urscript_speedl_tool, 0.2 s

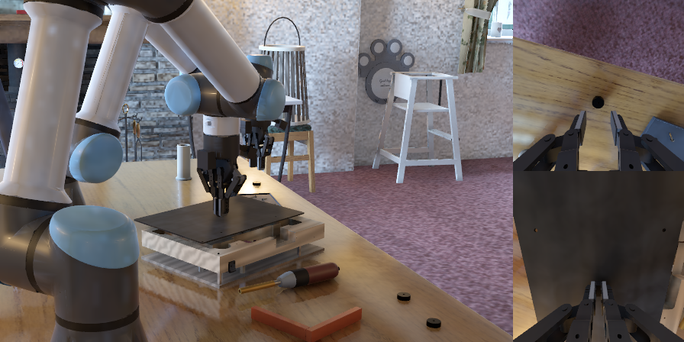R -67 422 1542, 0 100 0, 73 0 -69, 7. L 9 453 2127, -1 100 -1, 56 0 -83, 35. Camera 525, 0 22 98, 100 -2 0

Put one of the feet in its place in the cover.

speedl(in_tool([0.001, 0.036, 0.006, 0.00, 0.00, 0.00]), a=5) # right
rq_move(255) # right
speedl(in_tool([0.000, 0.000, 0.000, 0.00, 0.00, 0.00]), a=5) # left
rq_move(150) # left
